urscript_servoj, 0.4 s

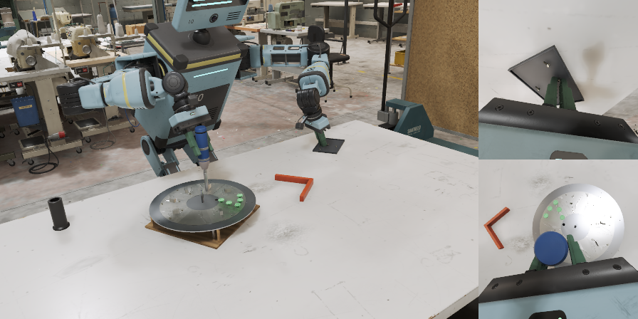R joints 128 70 -90 120 -108 75 -128, 540 -340 187, 51 0 -86, 0 -100 0, 34. L joints 123 43 -111 107 -107 85 -40, 510 273 18, 11 31 -94, -95 30 -1, 6. Torso joints 352. Base. Camera 1489 -1026 645, -69 60 -39, 67 74 -6
servoj([2.2363, 1.2231, -1.5766, 2.0896, -1.8901, 1.3085, -2.2289]) # right
rq_move(176) # right
servoj([2.1435, 0.7425, -1.9455, 1.8614, -1.8761, 1.4762, -0.6897]) # left
rq_move(240) # left
set_torso([0.352])
set_base([0.000, 0.000, 0.0000])

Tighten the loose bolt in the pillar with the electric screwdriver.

servoj([2.2429, 1.2213, -1.5703, 2.0830, -1.8757, 1.3193, -2.2378]) # right
rq_move(255) # right
servoj([2.1518, 0.7328, -1.9360, 1.8621, -1.8640, 1.4889, -0.6856]) # left
